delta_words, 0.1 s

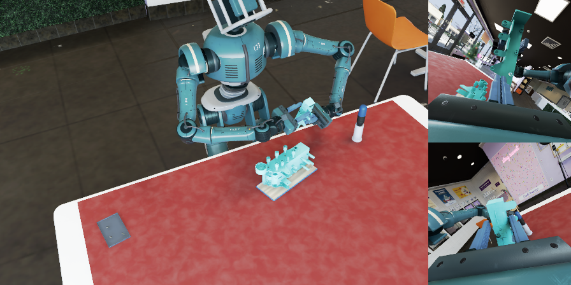R 284 1122 1402, 83 -6 55, 53 36 -76, 42. L 309 1217 1441, -73 -26 -63, -53 -36 77, 1. Base. Camera 1454, -5 67 74, 100 7 0

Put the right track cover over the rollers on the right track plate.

R right 0 close 40 L right 0 close 1
